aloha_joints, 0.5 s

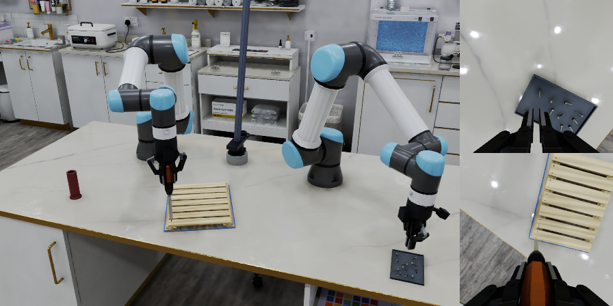R joints 24 26 78 104 90 -14, 614 -29 213, 1 0 -100, -62 78 0, 31. L joints -50 22 107 126 89 -114, 522 757 70, 0 -5 -100, 90 44 -3, 8. Camera 1807 642 905, -85 -32 -41, -34 94 -2
[-0.879, 0.376, 1.866, 2.198, 1.547, -1.992, 0.09, 0.417, 0.447, 1.365, 1.815, 1.573, -0.252, 0.37]

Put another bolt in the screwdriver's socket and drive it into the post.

[-0.880, 0.400, 1.885, 2.278, 1.570, -2.027, 0.11, 0.417, 0.447, 1.363, 1.811, 1.572, -0.253, 0.25]
